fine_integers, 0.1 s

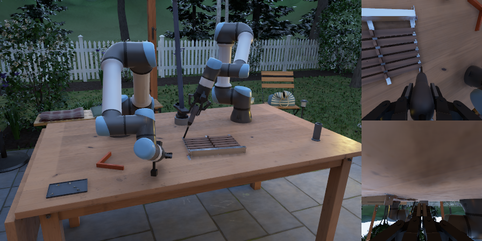R 534 -282 50, -74 43 -51, -50 -86 0, 2. L 305 -30 180, -9 -34 -94, -31 -88 35, 34. Camera 1639 -570 612, -90 31 -32, 32 95 1
53363,-28223,5004,-24416,6563,13820,165,30533,-3038,17986,27435,-4631,-507,3420

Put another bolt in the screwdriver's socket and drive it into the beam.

53367,-28218,5011,-24417,6561,13821,0,30574,-3191,18535,27421,-4631,-506,2439
